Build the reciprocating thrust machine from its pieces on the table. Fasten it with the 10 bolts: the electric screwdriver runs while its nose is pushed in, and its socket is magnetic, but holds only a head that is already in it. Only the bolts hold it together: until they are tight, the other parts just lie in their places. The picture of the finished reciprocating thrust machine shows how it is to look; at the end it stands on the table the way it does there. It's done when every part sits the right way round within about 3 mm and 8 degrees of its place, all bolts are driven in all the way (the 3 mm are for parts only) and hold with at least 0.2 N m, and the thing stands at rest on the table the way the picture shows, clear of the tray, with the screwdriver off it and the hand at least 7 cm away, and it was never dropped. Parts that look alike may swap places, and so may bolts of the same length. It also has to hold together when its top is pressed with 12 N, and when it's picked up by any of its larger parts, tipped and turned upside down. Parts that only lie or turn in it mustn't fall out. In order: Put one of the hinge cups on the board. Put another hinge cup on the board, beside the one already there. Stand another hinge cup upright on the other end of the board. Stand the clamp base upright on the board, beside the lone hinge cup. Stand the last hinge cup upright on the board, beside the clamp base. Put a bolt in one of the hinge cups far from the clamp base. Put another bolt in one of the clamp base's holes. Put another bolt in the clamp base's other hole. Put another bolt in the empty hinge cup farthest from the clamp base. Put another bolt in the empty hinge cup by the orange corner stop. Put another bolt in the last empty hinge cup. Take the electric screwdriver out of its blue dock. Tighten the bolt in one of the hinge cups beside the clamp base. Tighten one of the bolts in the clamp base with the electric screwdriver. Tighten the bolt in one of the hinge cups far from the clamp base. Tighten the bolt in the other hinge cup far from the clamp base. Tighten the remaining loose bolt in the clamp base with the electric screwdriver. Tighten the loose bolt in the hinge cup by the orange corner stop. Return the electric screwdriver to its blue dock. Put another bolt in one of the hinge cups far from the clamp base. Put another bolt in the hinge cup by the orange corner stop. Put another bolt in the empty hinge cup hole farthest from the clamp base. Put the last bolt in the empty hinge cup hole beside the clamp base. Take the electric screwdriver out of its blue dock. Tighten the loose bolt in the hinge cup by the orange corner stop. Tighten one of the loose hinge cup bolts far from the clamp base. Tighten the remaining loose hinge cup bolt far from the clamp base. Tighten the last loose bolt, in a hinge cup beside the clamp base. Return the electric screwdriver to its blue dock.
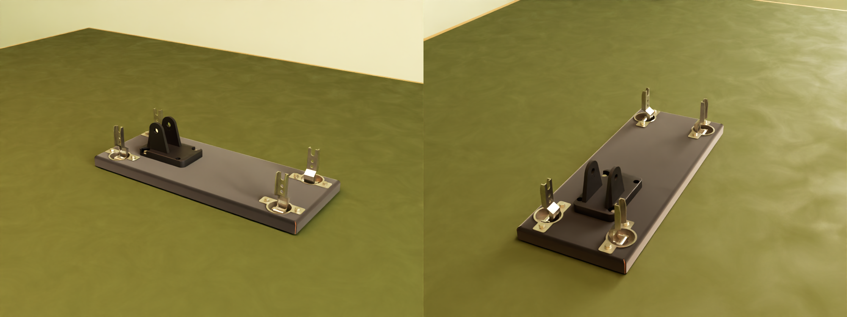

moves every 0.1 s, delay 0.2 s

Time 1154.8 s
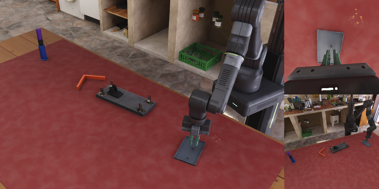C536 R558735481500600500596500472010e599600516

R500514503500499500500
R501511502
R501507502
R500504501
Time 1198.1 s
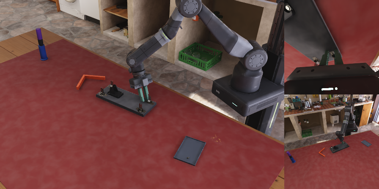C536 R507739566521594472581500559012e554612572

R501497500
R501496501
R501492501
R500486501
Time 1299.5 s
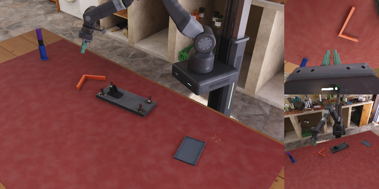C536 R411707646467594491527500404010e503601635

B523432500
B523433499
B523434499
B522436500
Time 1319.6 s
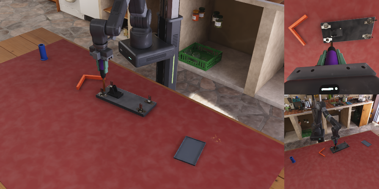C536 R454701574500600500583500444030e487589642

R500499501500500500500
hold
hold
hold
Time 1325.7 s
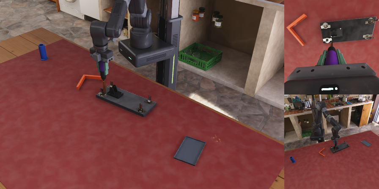C536 R454702574500600501583501444030e488590642

R510508501505500508500
R510508501505500507500
R509506501504500506500
R505504502502500504500
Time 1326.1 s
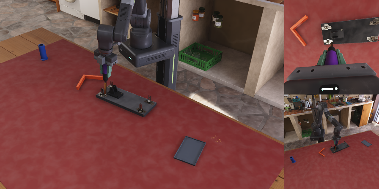C536 R458705574491599507583512445030e490591639

R502503502501500501500
R500502502
R500501501
R499500502
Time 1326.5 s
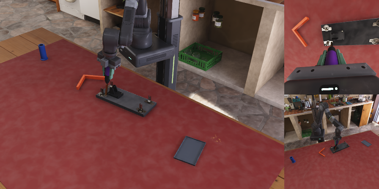C536 R459708574487599510582517445030e493593636

R498501502
R497501503
R497500504499500499500
R495500506498500496500
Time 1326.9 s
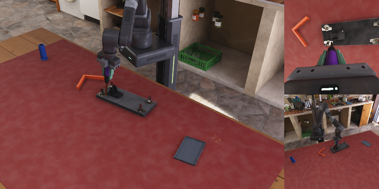C536 R458708574486599510582517445030e492593636

R492499507496500494500
R491499508495500493500
R491499507495501492500
R494499505497500494500
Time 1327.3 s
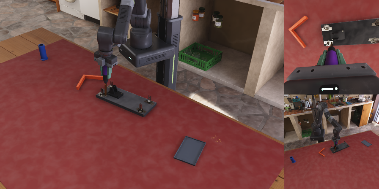C536 R456708576496600503583505445030e489591640

hold
R500500501
R501501501
hold
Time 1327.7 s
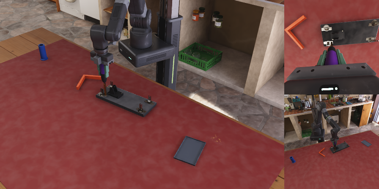C536 R454708577501600500583499444030e486590641

R500501501
R500502501
hold
R500502501
hold
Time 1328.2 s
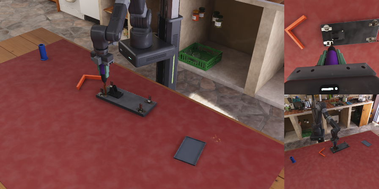C536 R454708577501600501583499444030e486591640

R500503501
hold
R500503502
hold
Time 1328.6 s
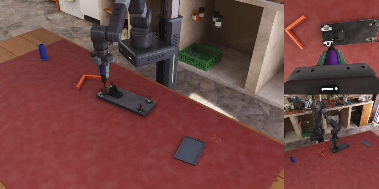C536 R454709577501600501583500445030e486591640

R500503501
R500504501
hold
R500504501
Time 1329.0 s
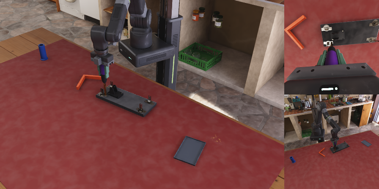C536 R454709577501600501583499445030e486591640

R500504501
hold
R500504502
hold
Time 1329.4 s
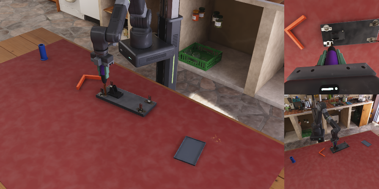C536 R454709577501600501583500445030e486591640

R500505501
hold
hold
R500505501
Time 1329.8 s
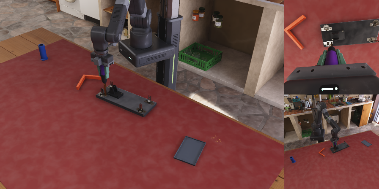C536 R454710577501600501583499445030e486591640

hold
hold
hold
R500505502
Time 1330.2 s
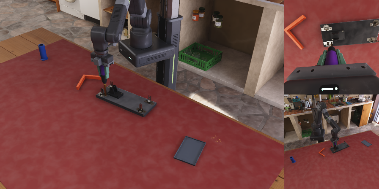C536 R454710577501600501583500445030e486591639

hold
R500505501
R500505501
hold
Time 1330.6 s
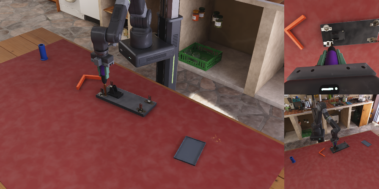C536 R454710577501600500583500445030e486591640

R500505501
hold
R500505501
hold
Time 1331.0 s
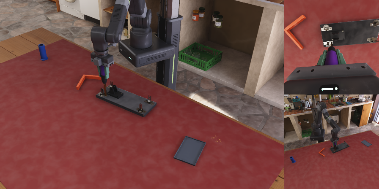C536 R454710577501600501583500445030e486591639

hold
hold
hold
hold
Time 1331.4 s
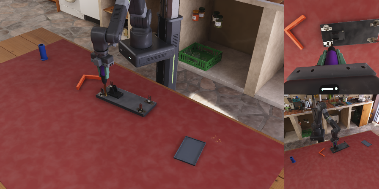C536 R454710577501600501583500445030e486591639

hold
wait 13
R500504501
R500501501
R500499501
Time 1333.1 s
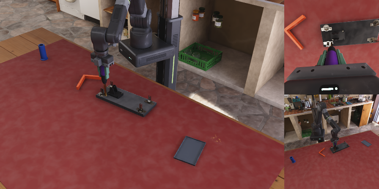C536 R454710577501600501583500445030e486591639

R500498501
R500498501
hold
hold
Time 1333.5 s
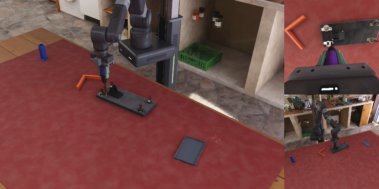C536 R454709577501600501583500445030e486591640

R500501501
R500503501
R500504500
R500504500
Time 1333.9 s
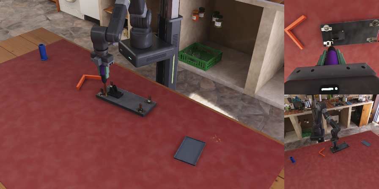C536 R454709577501600501583500445030e486591640

R500504501
R500504501
R500504501
hold
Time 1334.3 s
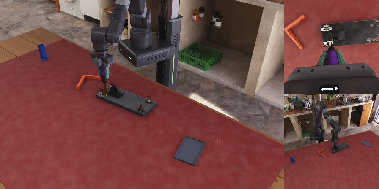C536 R454710577501600501583500445030e486591639

R500504501
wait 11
R500503500500501501500
R502500499501501502500
R504498498502500505500
R507499496504500508500
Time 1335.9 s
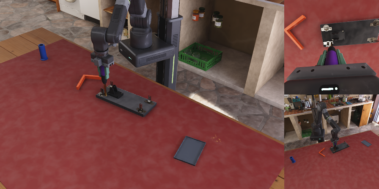C536 R454710577501600501583500444030e486592639

R510501494506500510500
R511503493507500511500
R511503494507500512500
R511504494507500512500
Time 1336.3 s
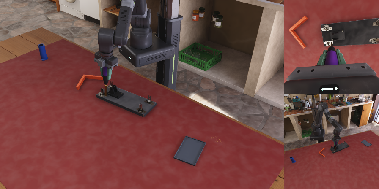C536 R458709575490599509582513445030e491593636

R510504494506500511500
R507504496505499508500
R504503498503499505500
R500500500
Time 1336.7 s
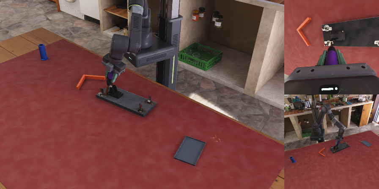C536 R463711571471594521577535448030e499599628

R498498502499500499500
R496497503498500497500
R497496503498500498500
R498496502499500499500
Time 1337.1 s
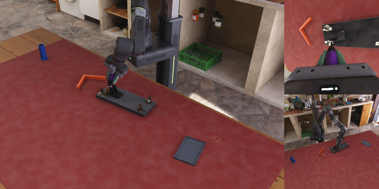C536 R463711571470593522577537448030e499599628

R499495501499500500500
R499494501
R500493502
hold
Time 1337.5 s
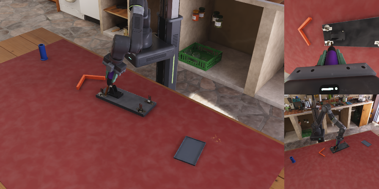C536 R462710572473594519578534447030e498597630

hold
hold
hold
hold
hold
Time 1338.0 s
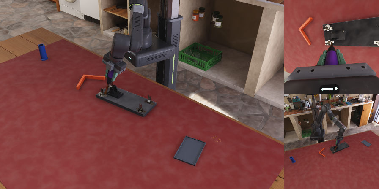C536 R462708572472594519578534447030e498597631

R500498501500500499500
hold
hold
R500499501
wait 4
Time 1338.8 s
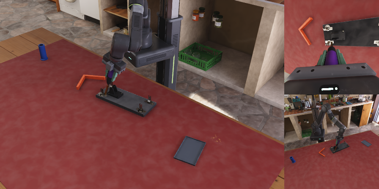C536 R462708572473594519578533447030e498597631

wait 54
R501497501
R502493500
R504487498
R507481497
R511479494499500499500
R517479488497500497500
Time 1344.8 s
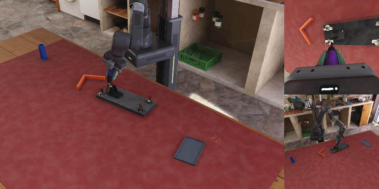C536 R464705571473594519578533447030e498596632

R525483482496500494500
R532489478495500492500
R537493475494500490500
R539494472493500489500
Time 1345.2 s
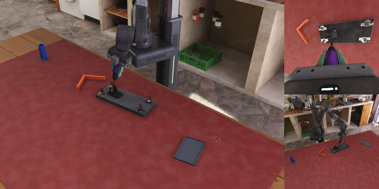C536 R473697564479597515580525446030e501594634

R537497473493500490500
R533502476494500491500
R526506482495500492500
R516509489496500495500
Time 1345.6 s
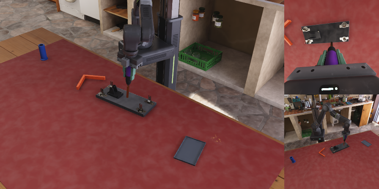C536 R491697551496600505583506444030e505597630

R509510494497500497500
R504509498
R501505501
R500501502
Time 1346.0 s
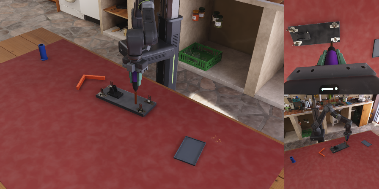C536 R495701547501600501583500444030e506599629

hold
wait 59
R502500503499500501500
R503502506497500501500
R505504509495500502500
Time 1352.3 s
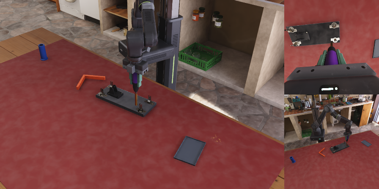C536 R495702547501600501583499444030e506599628

R506506511494500503500
R506506512493500503500
R506505512493500503500
R505504510495500502500
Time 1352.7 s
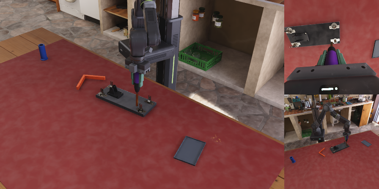C536 R497704550498600494583499444030e508596632

R504503507496500501500
R502503504498500501500
R501502502
R500502501
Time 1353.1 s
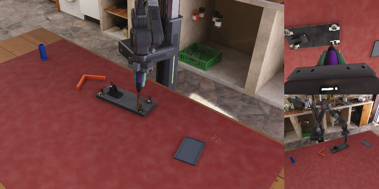C536 R500707554494599485583497445030e510593636

R499501501
R499500500
R499500499
R498500498
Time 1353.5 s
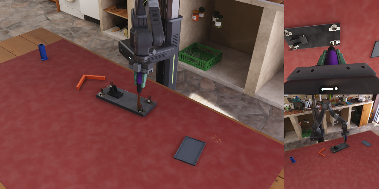C536 R500708554494599485583497444030e510593636

R498500497502500499500
R497499494505500498500
R496499492508500497500
R495499492509500496500
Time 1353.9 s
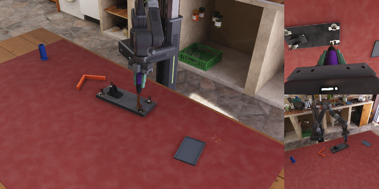C536 R499708552495599487583497444030e509595633

R496500493509500496500
R498500496506500498500
hold
R500500502
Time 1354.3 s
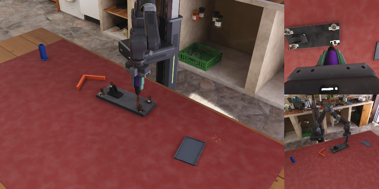C536 R498708549501600501583500444030e507601626

hold
R499501501
R499502501
hold
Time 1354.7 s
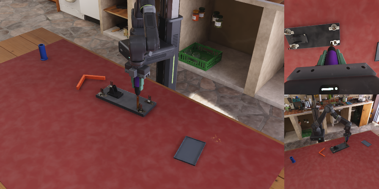C536 R498708549501600501583500444030e507600627

R500502502
R500503501
hold
R500503501
